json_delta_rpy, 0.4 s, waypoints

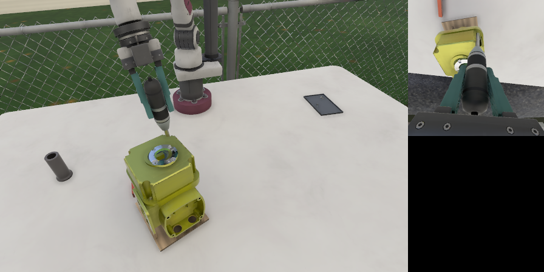R 434 -137 280, 34 14 -93, -16 98 9, 35. Camera 866 -125 561, -74 15 -65, 22 97 -4

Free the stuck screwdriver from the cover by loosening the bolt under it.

{"arm": {"position": {"x": 1.0, "y": -4.3, "z": -2.6}, "rotation": {"roll": -1.0, "pitch": 2.2, "yaw": -16.5}, "grip": 0.31}}
